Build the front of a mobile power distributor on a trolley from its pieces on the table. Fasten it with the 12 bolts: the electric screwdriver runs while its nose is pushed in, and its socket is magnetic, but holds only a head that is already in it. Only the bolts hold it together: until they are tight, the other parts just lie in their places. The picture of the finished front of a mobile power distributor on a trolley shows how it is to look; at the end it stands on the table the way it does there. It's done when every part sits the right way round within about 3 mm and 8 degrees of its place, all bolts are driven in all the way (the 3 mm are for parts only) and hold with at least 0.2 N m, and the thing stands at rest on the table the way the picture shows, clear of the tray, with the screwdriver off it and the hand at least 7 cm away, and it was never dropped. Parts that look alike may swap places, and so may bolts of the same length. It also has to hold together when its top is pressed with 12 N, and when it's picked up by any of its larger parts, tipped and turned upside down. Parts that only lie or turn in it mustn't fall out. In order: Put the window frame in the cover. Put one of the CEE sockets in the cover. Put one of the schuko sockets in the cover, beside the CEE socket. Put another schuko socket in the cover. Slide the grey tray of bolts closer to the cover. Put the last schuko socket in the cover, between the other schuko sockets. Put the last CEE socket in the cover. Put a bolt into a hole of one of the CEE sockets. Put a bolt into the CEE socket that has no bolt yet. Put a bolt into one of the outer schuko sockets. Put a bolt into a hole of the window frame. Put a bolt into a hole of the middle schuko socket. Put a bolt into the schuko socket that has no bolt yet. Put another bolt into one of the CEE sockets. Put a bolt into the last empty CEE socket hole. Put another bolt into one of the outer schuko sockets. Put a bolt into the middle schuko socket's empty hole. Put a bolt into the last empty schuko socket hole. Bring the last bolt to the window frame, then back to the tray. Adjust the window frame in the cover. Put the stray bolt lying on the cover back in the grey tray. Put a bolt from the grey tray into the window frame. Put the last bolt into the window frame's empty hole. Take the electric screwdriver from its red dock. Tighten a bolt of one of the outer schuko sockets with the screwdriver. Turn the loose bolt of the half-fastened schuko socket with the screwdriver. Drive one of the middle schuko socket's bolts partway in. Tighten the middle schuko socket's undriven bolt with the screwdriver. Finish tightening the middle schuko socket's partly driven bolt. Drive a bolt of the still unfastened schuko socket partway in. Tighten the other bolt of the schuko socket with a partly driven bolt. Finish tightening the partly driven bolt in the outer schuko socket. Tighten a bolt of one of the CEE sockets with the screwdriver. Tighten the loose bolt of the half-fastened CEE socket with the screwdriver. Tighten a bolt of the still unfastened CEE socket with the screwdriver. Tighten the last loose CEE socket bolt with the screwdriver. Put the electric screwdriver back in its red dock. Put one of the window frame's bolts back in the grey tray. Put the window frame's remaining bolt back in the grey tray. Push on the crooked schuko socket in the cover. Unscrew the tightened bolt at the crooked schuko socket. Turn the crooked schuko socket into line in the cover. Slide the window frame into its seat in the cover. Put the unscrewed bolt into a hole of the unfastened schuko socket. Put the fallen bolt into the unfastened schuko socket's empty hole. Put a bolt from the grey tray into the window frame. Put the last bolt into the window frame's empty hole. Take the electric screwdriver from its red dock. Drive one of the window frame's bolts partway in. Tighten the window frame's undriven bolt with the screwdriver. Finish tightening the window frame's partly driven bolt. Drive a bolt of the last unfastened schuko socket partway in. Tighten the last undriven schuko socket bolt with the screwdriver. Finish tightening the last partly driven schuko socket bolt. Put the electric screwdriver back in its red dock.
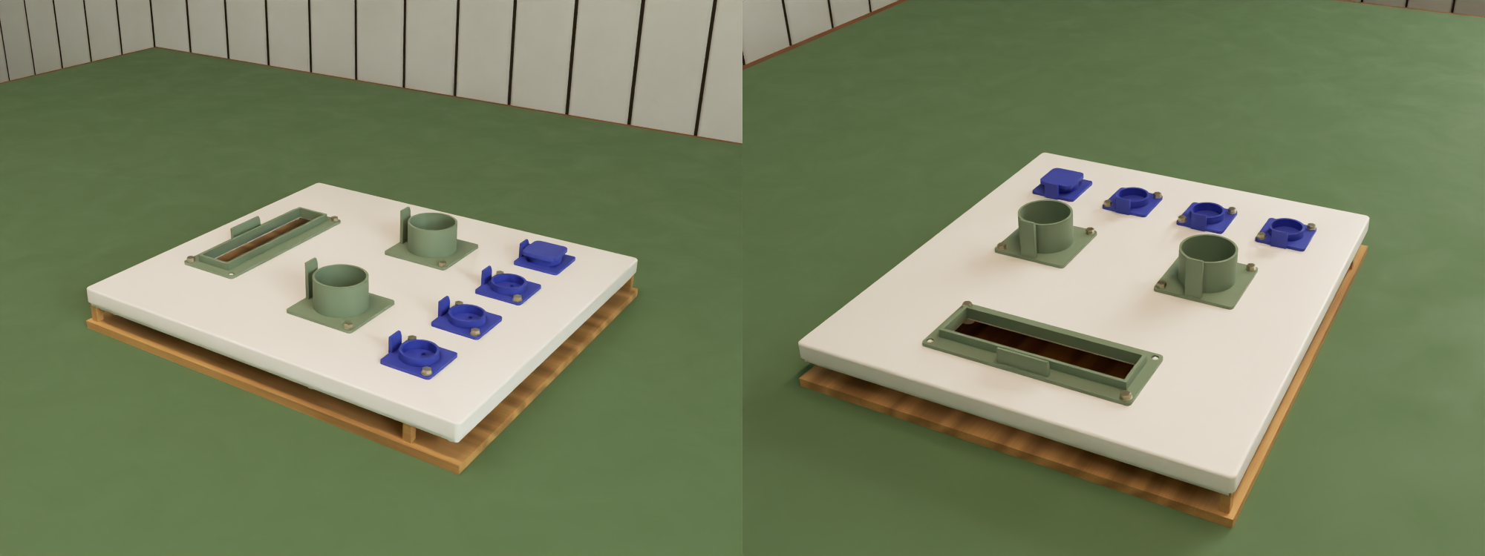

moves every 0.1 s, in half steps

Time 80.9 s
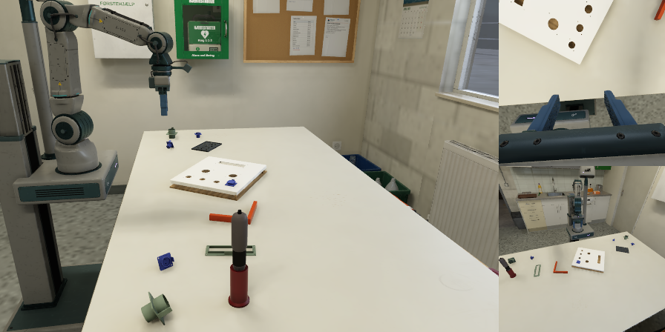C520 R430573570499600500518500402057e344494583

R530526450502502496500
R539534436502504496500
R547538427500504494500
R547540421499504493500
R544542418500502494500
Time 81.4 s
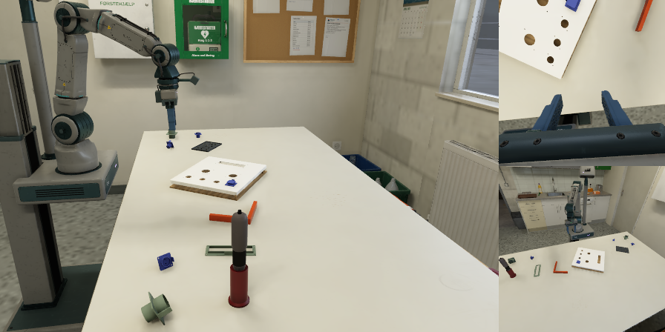C520 R441582553504600500515500401057e357495580

R546544417502504493500
R550546416502504493500
R550544416499504493500
R550544416499504493500
R546544417499504493500
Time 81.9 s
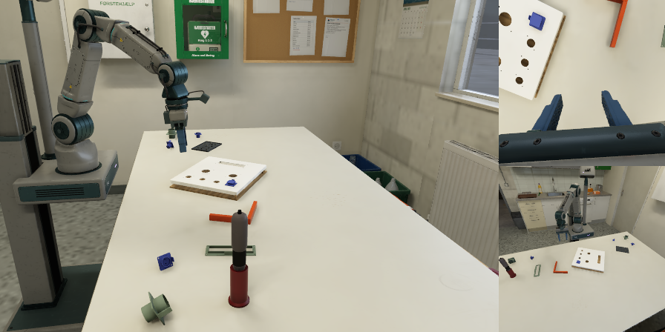C520 R454594531509600501511500401057e375501572

R547544418500504494500
R547544421500504494500
R548546420500504492500
R548544420500504492500
R551542420499504493500
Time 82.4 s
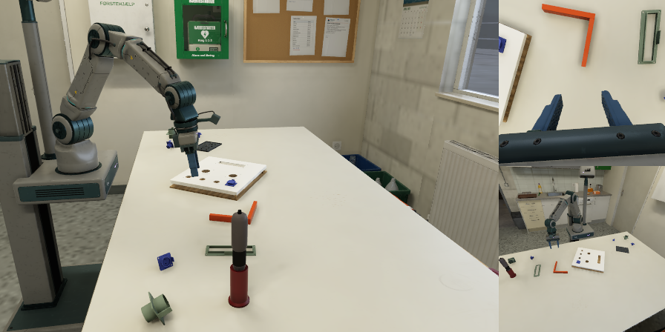C520 R465604512514599501508500400057e390512559

R554542420500502494500
R553544419500504494500
R550544416499504493500
R547544416500504492500
R549544417500504492500
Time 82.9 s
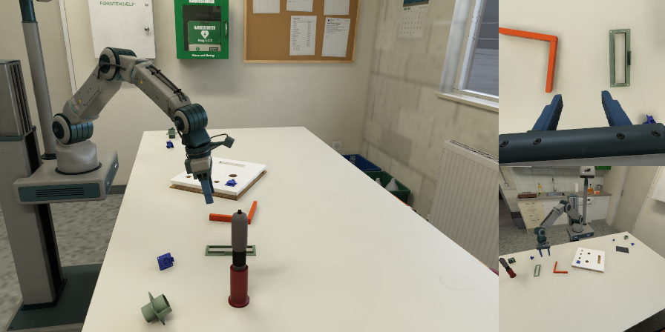C520 R479617488519598501505500400057e403529544

R550546416499504493500
R550546421499504493500
R545546425500504494500
R541544438500502494500
R536540453499502496500
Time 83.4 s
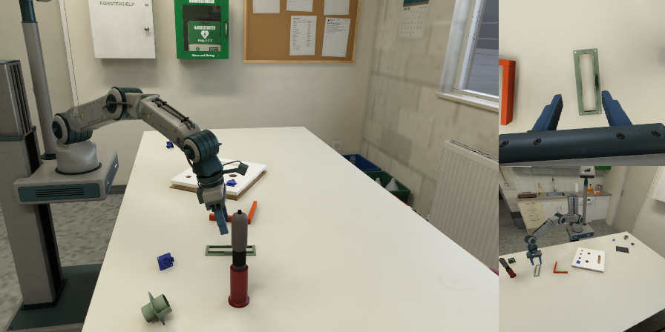C520 R490628469524597501503500400057e411556528

R522528471
R512518486
R504508496
hold
hold
hold
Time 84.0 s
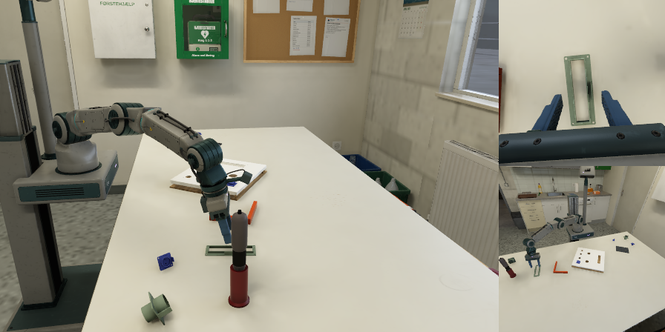C520 R493632466524597500502500400057e412567525

hold
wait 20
R500504500501500499496
R501512499
R503524500
R507534502
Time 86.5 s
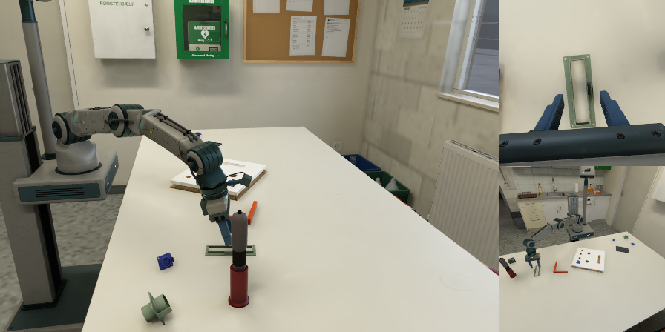C520 R493634466525597501502500400053e412569525

R507538502500498500500
R507536499
R504528499
R503516500
R503508500
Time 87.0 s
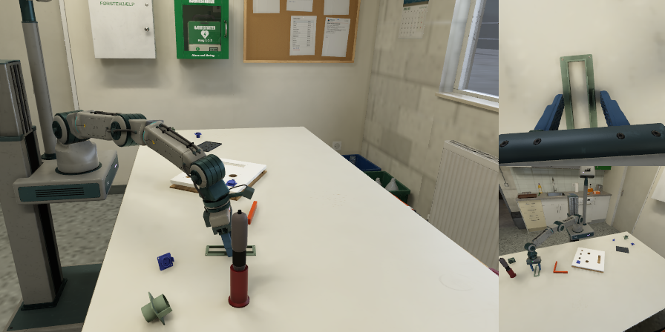C520 R494642467525597501503500400053e413575524

hold
hold
hold
hold
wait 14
R500498500500500500460
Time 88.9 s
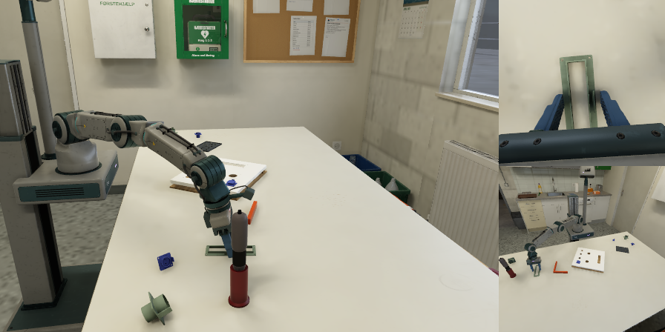C520 R495643467525597501503500400048e413576524

R500498500500500500460
R499500501500500500490
R499500501500500500490
R500500500500500500490
hold
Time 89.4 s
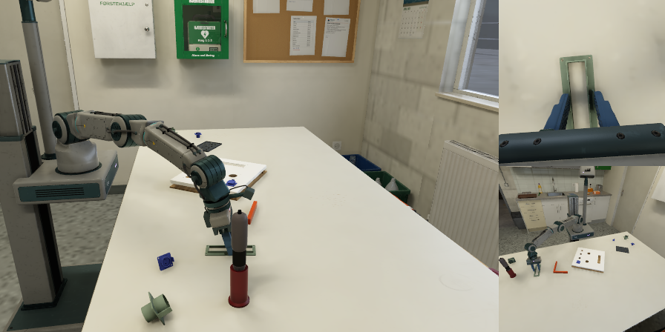C520 R495643467525597501503500400036e413576524

hold
hold
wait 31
R501494501
R501488501
R501480504500498500500
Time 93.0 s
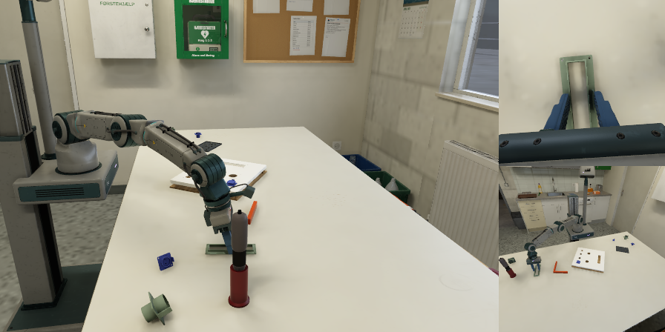C520 R495641467525597501503500400036e413576524

R501476513500494500500
R500472533500484500500
R498472554500472500500
R496478578500462500500
R493486596500454500500
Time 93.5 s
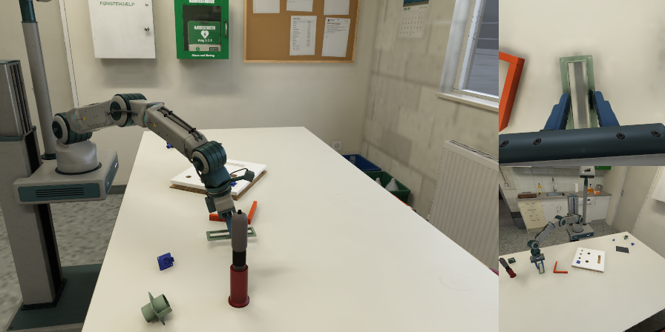C520 R494635480524597506525500403036e413561529

R492488606500448500500
R491486609501446501500
R491484609501446501500
R491484609501446501500
R493486610500448500500
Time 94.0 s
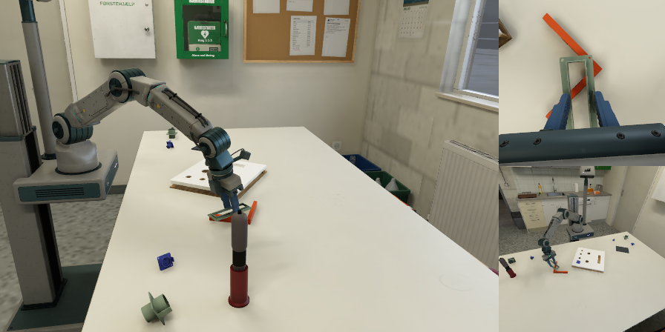C520 R492632508518597517567500426036e411544538

R494490609500448500500
R494490609500446500500
R496488607501446501500
R494486606501446501500e504476540
R493486607500448500500
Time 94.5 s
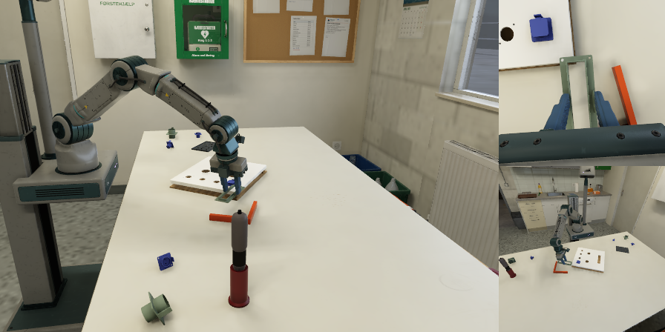C520 R490629536508597524594500466036e410536547

R493486607500448500500
R492488606500446500500
R492488606501446501500
R492486606501448501500
R493488604500448500500
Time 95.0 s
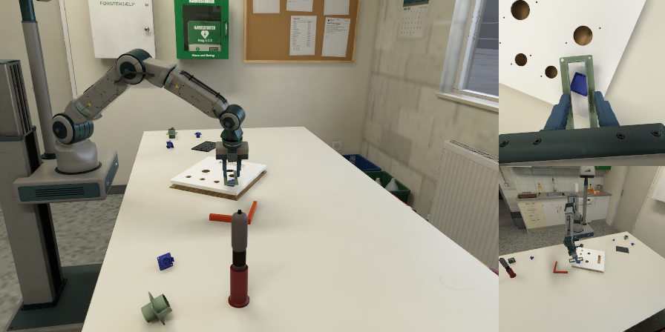C520 R488625564496597525599500513036e412531557

R493490602500446500500
R493490602500446500500
R492488600500448500500
R493488602500448500500
R493488602500448500500
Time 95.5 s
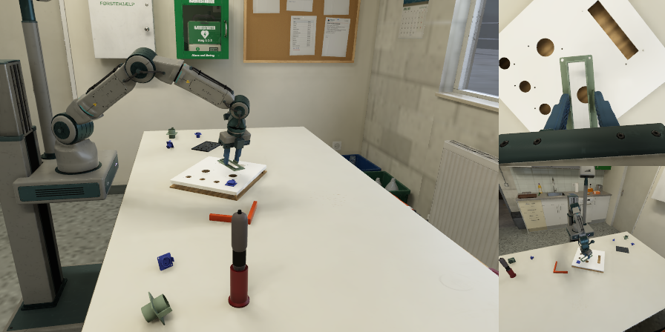C520 R486623588487597521584500553036e415531567

R493488602501446501500
R492488603503446500500
R495490600501450499500
R495494595500454500500
R496498578500462500500
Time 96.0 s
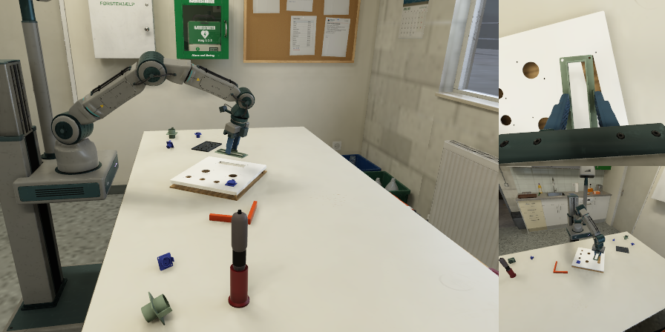C520 R484620616478597512548500588036e419535580

R498504557500472500500
R499506531500484500500
R498510515500492500500
hold
hold
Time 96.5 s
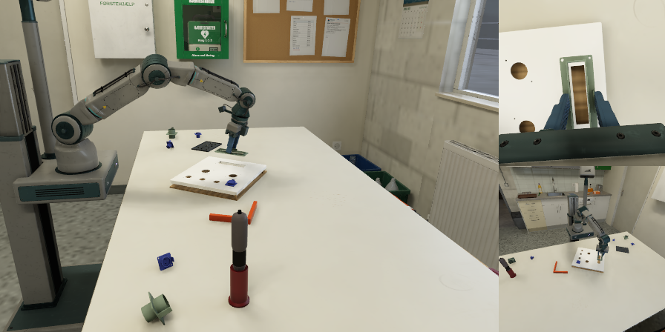C520 R484622622477597510538500592036e421538585

hold
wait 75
R500502500
R500506500
R499510499
R501520499
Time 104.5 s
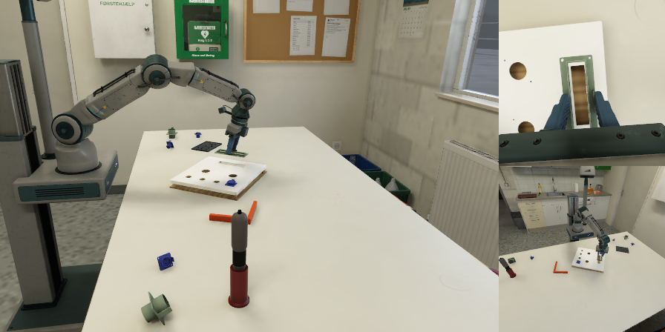C520 R484623622477597510539500592036e421538585

R501528499
R500534500500498500500
R499532499
R499526499
R500518497
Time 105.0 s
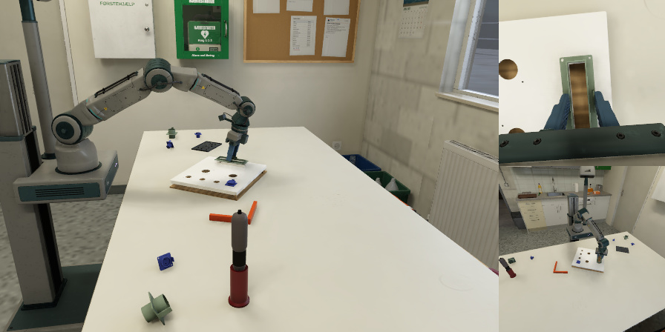C520 R484631621477597509538500593036e423541585

R500510497
hold
R500500500
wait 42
R500502500
R501504501499500499500
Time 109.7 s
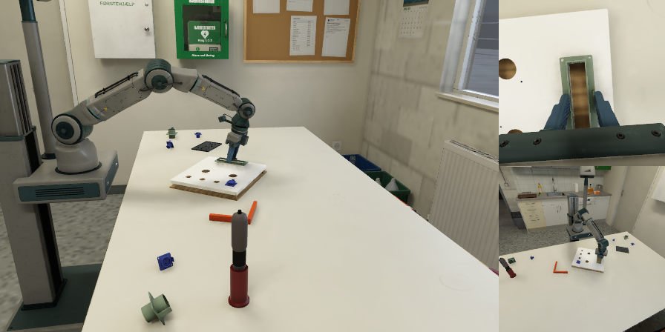C520 R484632621477597509538500593036e424542585

R501508501
R501508501
R500508500
R500504500
R500502500
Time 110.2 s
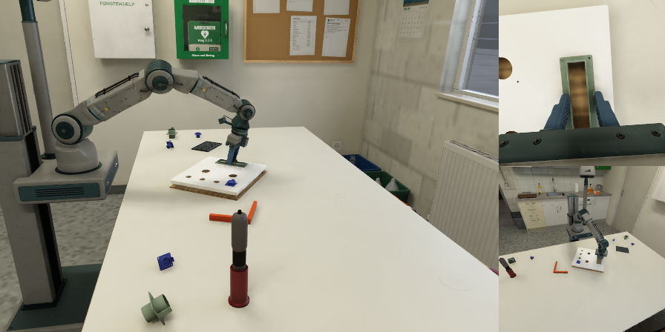C520 R484634621477597509538500593036e424542585

hold
hold
R500500500
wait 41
R500502500
R499504501
hold
hold
hold
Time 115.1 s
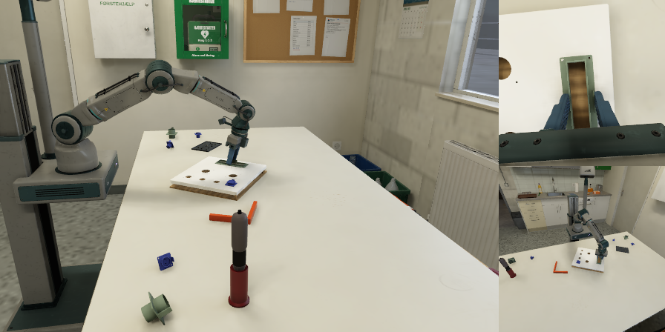C520 R484634621477597509538501593036e424543585

R500502500
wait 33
R500502500500500500514
hold
hold
hold
R500498500
hold
hold
hold
hold
hold
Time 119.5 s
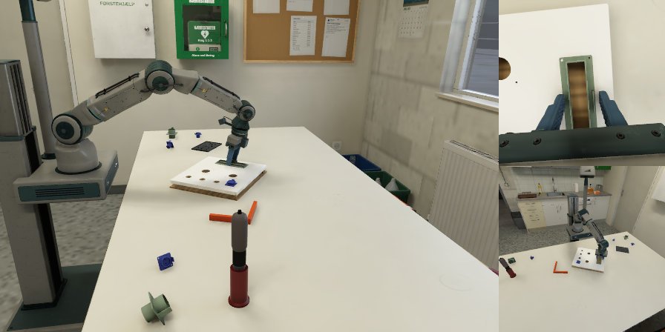C520 R484635621477597509538501592050e424543585

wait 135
R500498500
R499492501
R497484503
R494476508
R486474521500498500500
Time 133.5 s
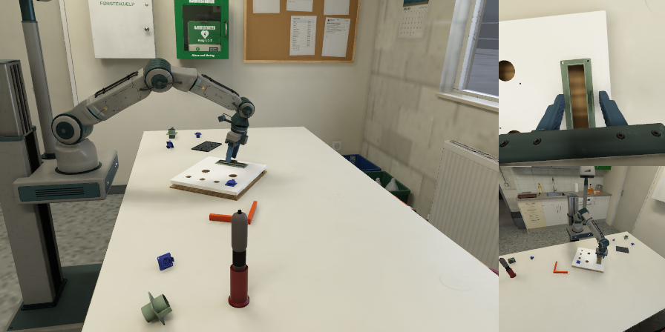C520 R484632622477597509538501592050e423541585

R473476539500496497515
R458480558499494496500
R448484573499494496500
R441492584499494496500
R439494587499494496500
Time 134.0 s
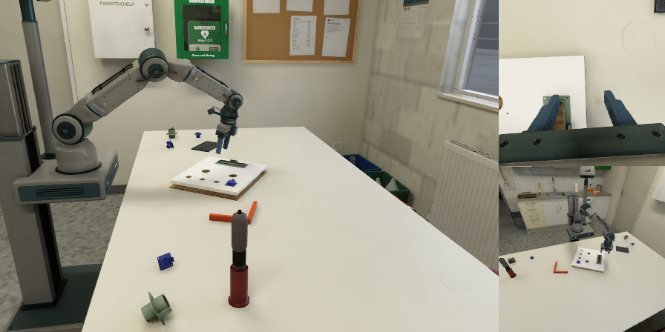C520 R471627640480598507533500594065e418533592

R439492587499492496500
R440492588499492496500e471478551
R441494587499492496500
R439494587499492496500
R440492585499492496500
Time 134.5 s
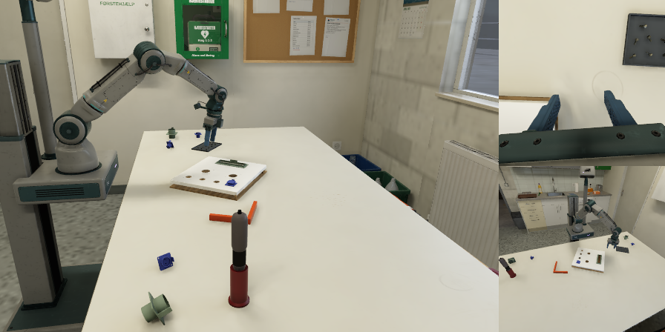C520 R456626662484599504526500596065e411528604

R440494588499492496500
R441496590499492493500
R441496590499494493500
R441494587499494496500
R441496587499492496500
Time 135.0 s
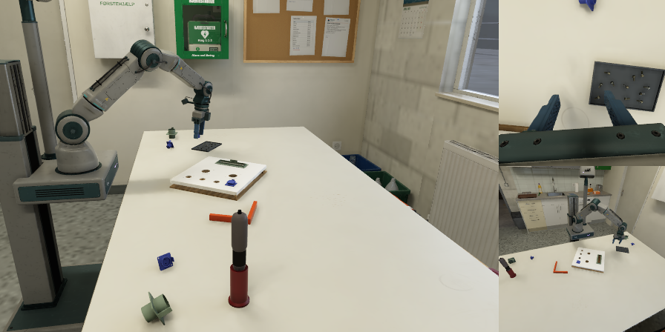C520 R440624685489599502520500598065e405527617

R440498583500492494500
R437496582500492494500
R441496584500492494500
R443498585500492494500
R440498585499492496500
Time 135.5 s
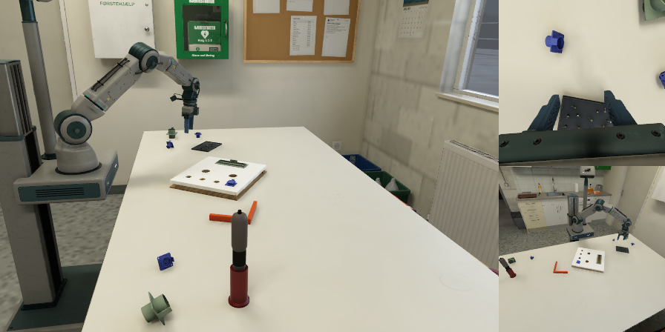C520 R426624705493600501514500599065e398530631

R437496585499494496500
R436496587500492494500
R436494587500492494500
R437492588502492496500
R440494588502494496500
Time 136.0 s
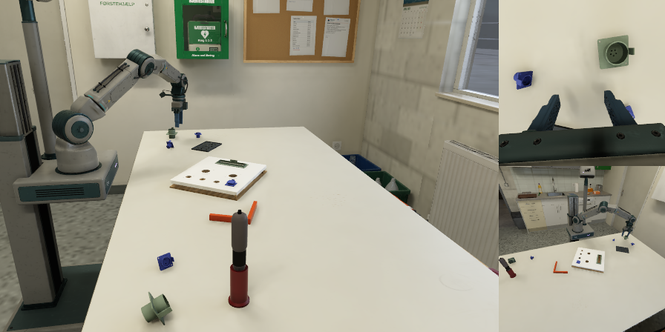C520 R408622730498600500506500600065e390537647

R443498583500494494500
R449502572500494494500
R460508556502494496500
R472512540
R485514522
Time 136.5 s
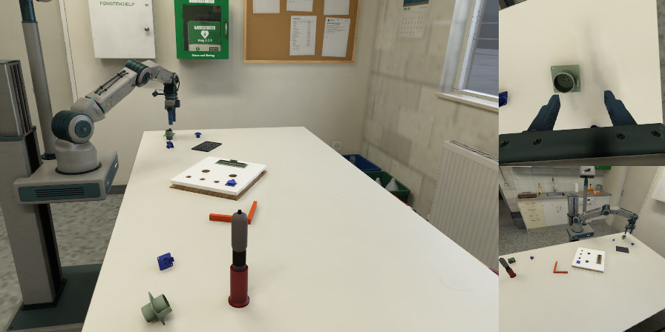C520 R398624745501600500502500600065e381548660

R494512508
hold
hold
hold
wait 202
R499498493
